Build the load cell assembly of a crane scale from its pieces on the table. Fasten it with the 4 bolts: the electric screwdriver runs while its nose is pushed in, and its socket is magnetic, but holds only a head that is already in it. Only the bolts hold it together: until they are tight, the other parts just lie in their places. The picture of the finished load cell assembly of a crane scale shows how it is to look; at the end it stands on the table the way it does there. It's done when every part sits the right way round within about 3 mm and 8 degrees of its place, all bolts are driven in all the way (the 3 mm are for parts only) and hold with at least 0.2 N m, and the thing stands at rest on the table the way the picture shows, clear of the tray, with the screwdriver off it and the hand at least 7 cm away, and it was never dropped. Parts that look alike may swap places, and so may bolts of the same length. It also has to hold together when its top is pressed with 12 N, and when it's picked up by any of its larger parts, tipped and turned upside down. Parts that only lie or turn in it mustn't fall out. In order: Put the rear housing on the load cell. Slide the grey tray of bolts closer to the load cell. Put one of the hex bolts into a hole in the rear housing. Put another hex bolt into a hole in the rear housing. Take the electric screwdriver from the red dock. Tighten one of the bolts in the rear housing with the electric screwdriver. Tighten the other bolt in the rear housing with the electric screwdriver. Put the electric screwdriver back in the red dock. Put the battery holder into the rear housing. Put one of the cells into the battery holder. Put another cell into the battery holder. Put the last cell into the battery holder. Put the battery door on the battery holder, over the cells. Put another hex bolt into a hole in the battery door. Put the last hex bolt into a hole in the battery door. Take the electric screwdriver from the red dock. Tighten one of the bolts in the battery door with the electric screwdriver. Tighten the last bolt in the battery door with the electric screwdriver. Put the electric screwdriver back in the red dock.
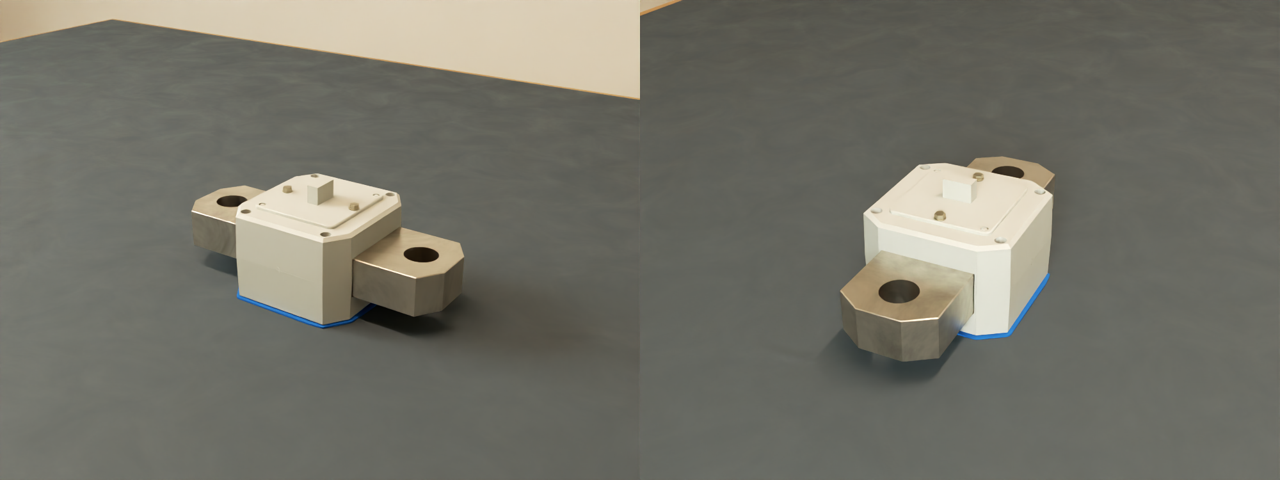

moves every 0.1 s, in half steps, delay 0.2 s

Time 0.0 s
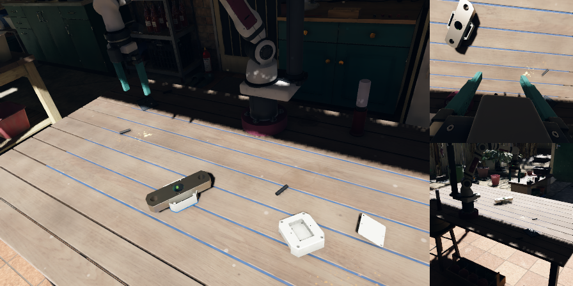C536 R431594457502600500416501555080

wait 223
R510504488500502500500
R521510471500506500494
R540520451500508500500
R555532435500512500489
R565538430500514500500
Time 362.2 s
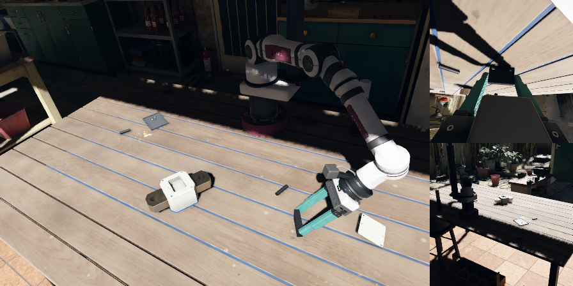C536 R533655372429570506493502400054

hold
R510492501
R523478501
R534464498
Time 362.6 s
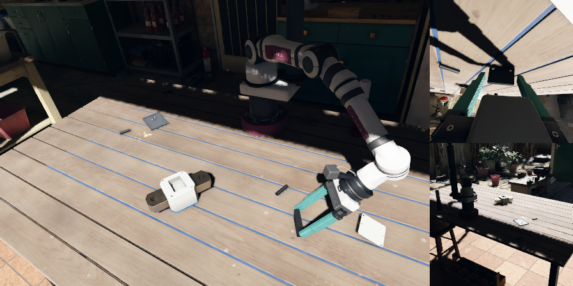C536 R533654372429570506494502400066

R537454496501500498496
R525454495499500489500
R501464496499500477491
R485478500498502466500
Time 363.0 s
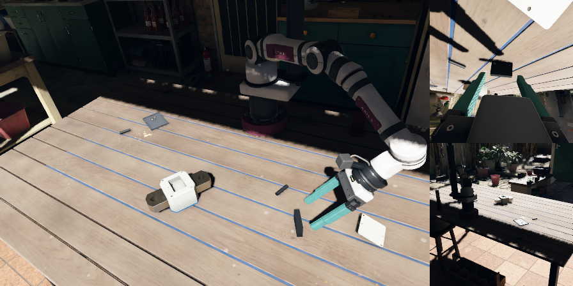C536 R540646371431572506494502400062

R480488502499502462496
R482496505499500462500
R482500503497500461495
R483502501497502461500
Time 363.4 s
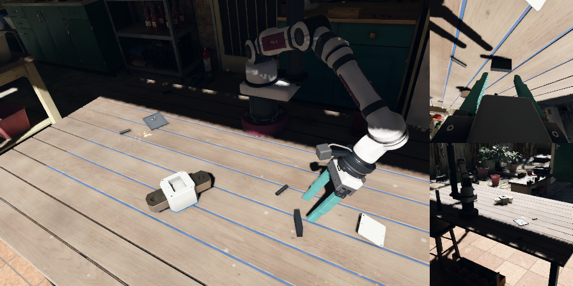C536 R536643371451587505494502400053

R483500501499502462496
R485498502499500462500
R485498502497500461495
R485498502497500461500
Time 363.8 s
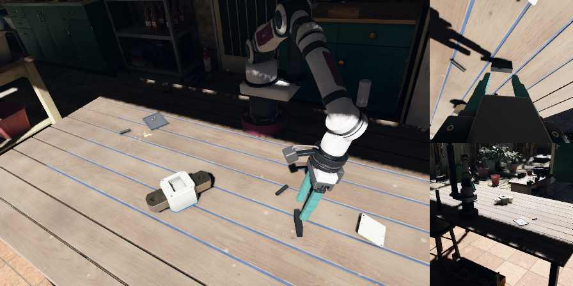C536 R533643372477597504494502400044

R485498502497500461496
R483498501499500462500
R482496499499500462496
R484496499499500462500
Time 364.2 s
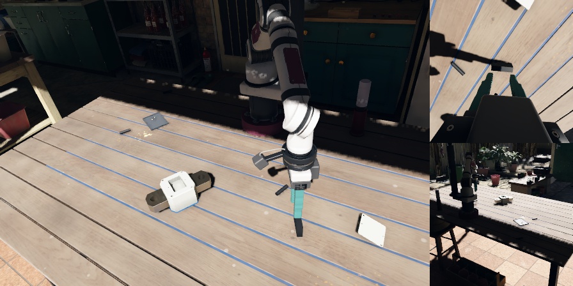C536 R530643372505600502495502400035

R485498502497500461495
R485496502497500461500
R485494502497500461496
R483494501497500461500
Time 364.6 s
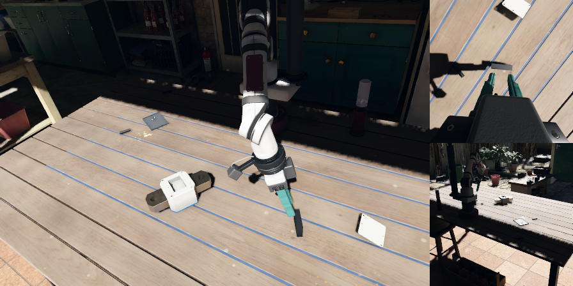C536 R527642372533595500495502400026

R483494501499500462495
R481496501499500462500
R481500501497500461500
R488516498497502468500
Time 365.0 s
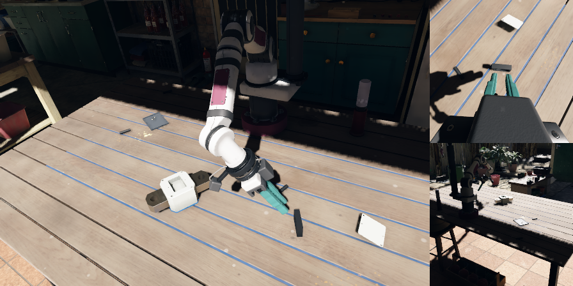C536 R523641372557582499495502400017

R501538498498502479500
R508546500499500489500
R512538502499500496503
R510522501
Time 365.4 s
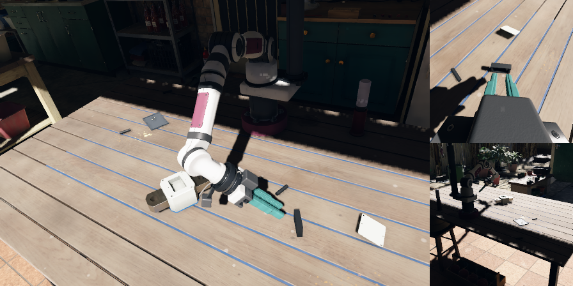C536 R523647372571571497495501400017

R506510500
R502502501499500502496
R500500500
hold
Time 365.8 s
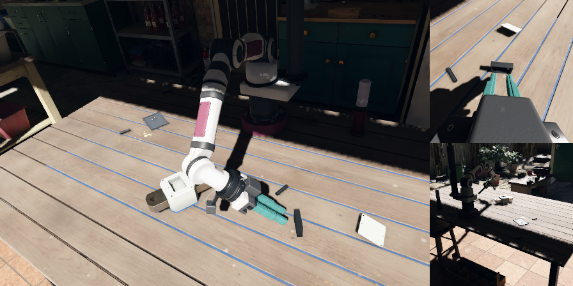C536 R524650372571571497495501400020

hold
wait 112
R509506498
R520518498500502500500
R525524499
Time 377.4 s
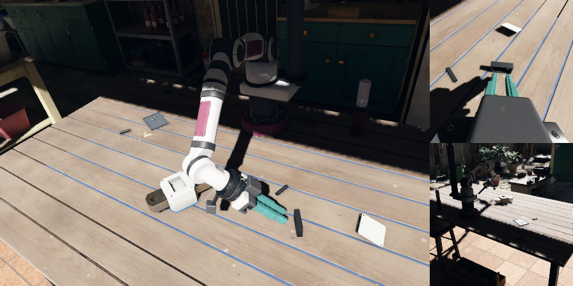C536 R525650372571571497495501400016

R523524501
R517520499
R513516498
R511512497
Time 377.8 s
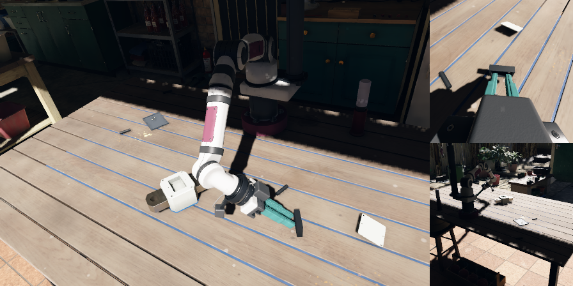C536 R529655372571571497494501400016

R511512499
R508510500
R504504501500500500516
R500500500
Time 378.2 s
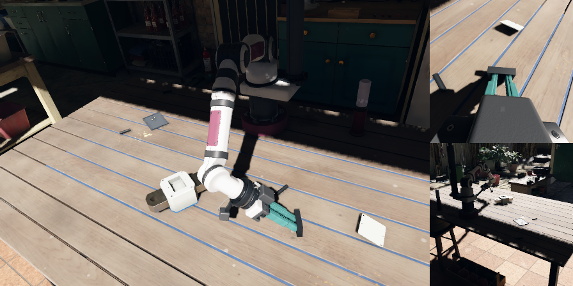C536 R532658372571571497494501400016

hold
hold
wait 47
R500490500
R499476498
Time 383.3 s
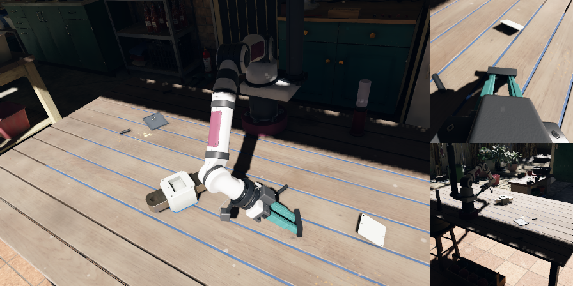C536 R532658372571571497494501400026

R499470498
R500470500
R502480501
R502490501
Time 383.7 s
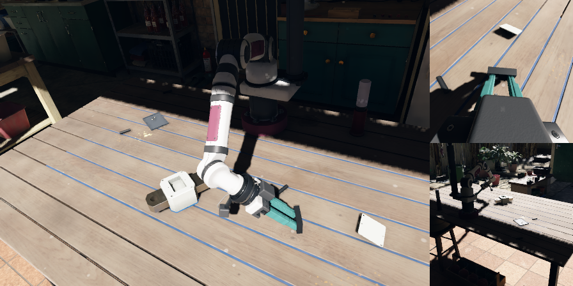C536 R531652371570571496494501400026

hold
R500500500
hold
hold
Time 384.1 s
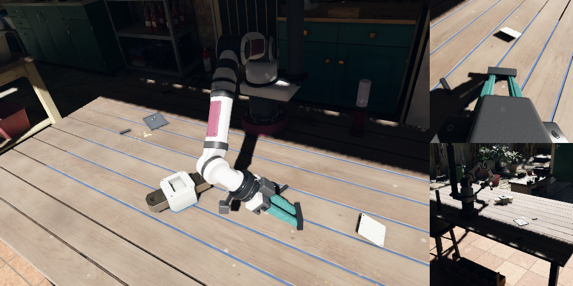C536 R532651371571571496494501400026

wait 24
R498500501499500502500
R485494508500498508500
R470488516501494517500
R460484523501492523500
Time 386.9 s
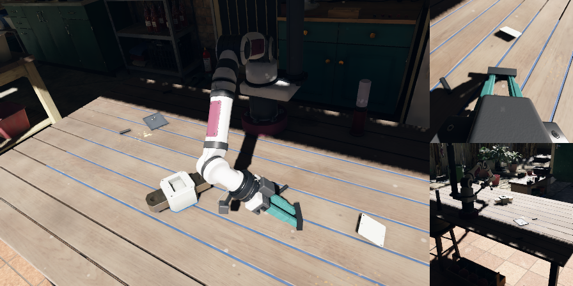C536 R530651372569572497495500400026

R455482526501492525500
R446480528502490530500
R437478529502486534500
R432476532501486538500
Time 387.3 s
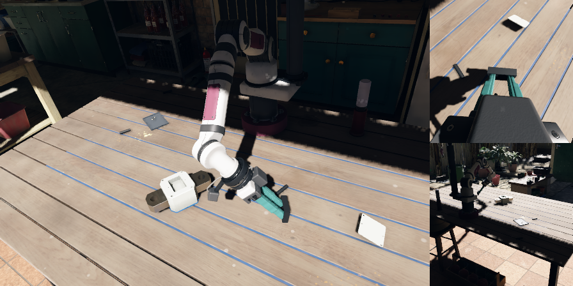C536 R521647377555583500500500400026

R432476532499486537500
R432478532499486539500
R431480529499486539500
R433482530497488537500
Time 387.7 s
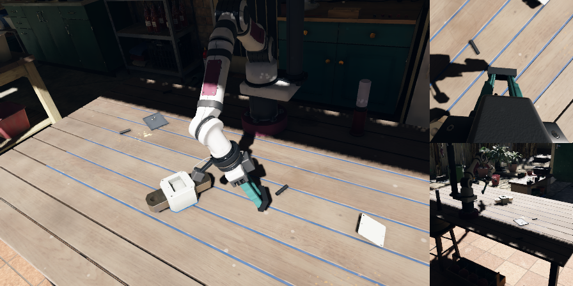C536 R507642383531595503510500400026

R436482531495488536500
R438484534495486538500
R437486535495486538500
R435488535495488538500
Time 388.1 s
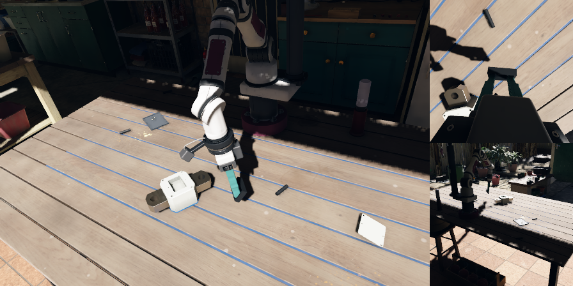C536 R493638390505600501519500402026

R436490533493488538500
R438492527493488536500
R443494525492488533500
R448496520493490531500
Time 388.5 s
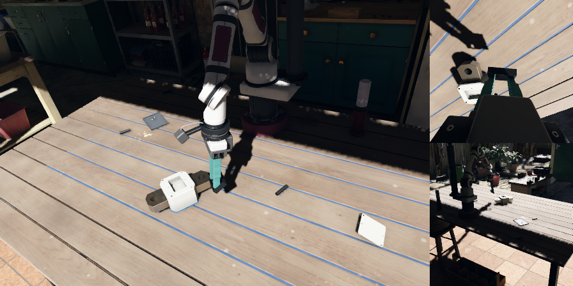C536 R480636396480598495527501404026

R457496516494492527500
R463496512493492523500
R468498509494494521500
R470498510494494519500
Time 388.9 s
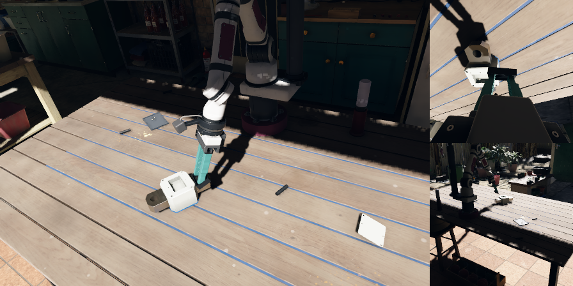C536 R470635400462592488533501406026

R473500513495494517500
R473500513495494515500
R476502512493496515500
R476502512494496513500
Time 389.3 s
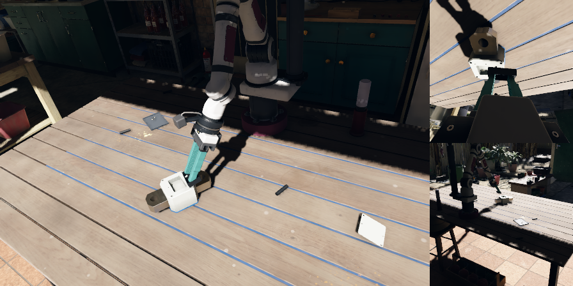C536 R464635402452586482537501407026

R476500512496496513500
R476500510496496513500
R477502508494496513500
R477502508493496515500
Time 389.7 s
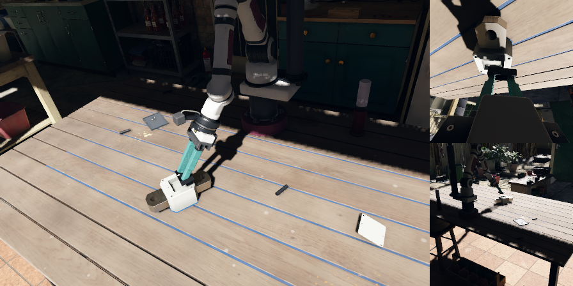C536 R459636404445580477540501408026

R477504508493494515500
R477510508494494513500
R479516508494496513500
R486520506495496509500
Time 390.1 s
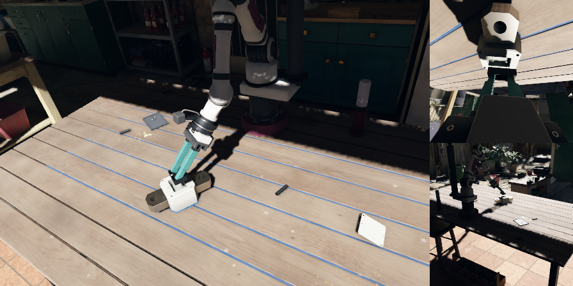C536 R454637406439574471543501410026

R493522502496498505500
R498514501
hold
hold
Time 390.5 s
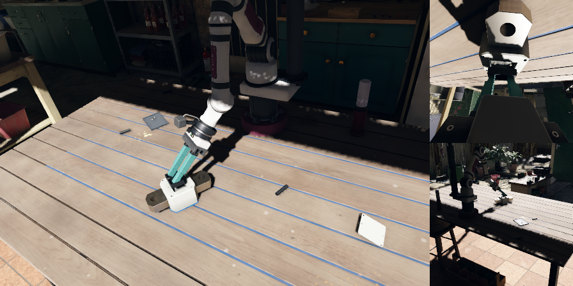C536 R452641407436570468545500411026

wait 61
R502504501502498499500
R504508499
R504508501
R502506501
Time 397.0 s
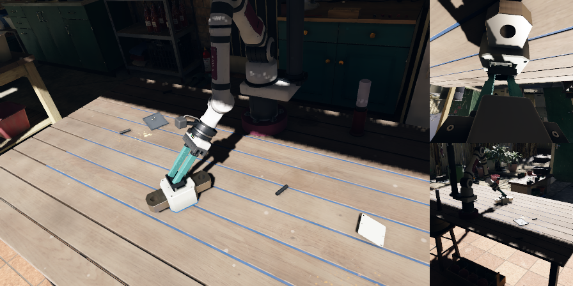C536 R453641407436571469545501411026

R501506502
R500506500
R500506500
R500504500
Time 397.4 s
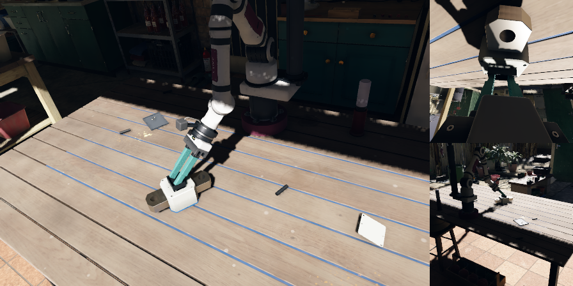C536 R453643407437571469545501411026

R502504501
R500506500
R500500500
hold
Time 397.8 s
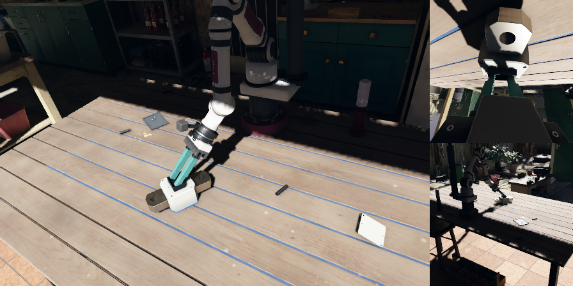C536 R453643407436570469545502411026

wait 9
R500502500
R500504500
R500506500
R500506500501500498500
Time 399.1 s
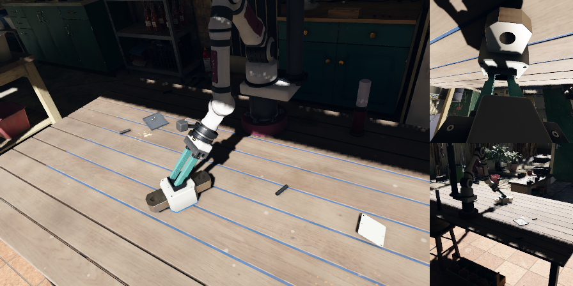C536 R453643407436571469545501411026

hold
R500504500
R500504500500500500500
R501504502
hold
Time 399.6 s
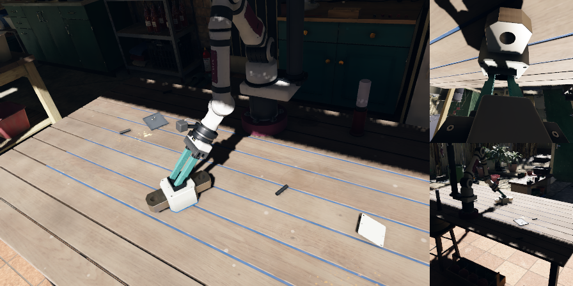C536 R453643407437571469545502411026

R502504499
hold
R499504498
R499504498
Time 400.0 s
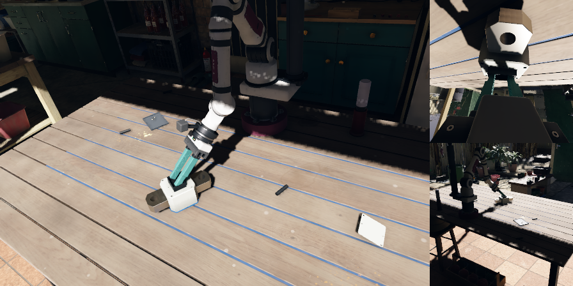C536 R453643407436571469545502411026

hold
R496504499
hold
R496504501
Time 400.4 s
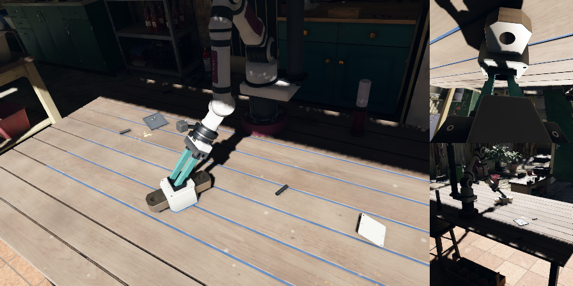C536 R453643407437571469545502411026

R497504503
hold
R497504503
R499504504
